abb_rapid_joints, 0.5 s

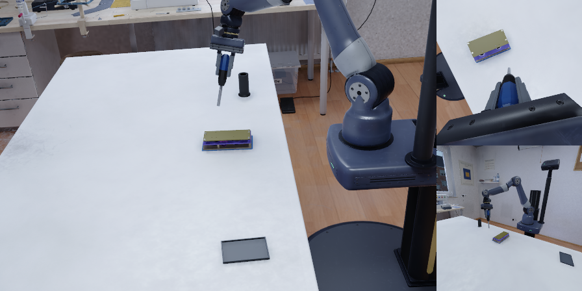R joints 42 38 71 23 74 -130, 491 -271 184, 22 30 -93, 97 -18 17, 28. Torso joints 430. Base. Camera 447 1427 900, 4 -86 -51, -100 0 -8
MoveAbsJ [41.7,38.2,70.9,22.8,74.4,-129.8], vmax, fine, tool0;
g_MoveTo 28.1;
Set_torso [430.0];
Set_base [0.0,0.0,0.0];

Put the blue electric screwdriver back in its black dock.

MoveAbsJ [48.6,42.9,55.7,10.0,83.0,-128.2], vmax, fine, tool0;
g_MoveTo 0.0;
Set_base [0.0,-0.2,0.0];
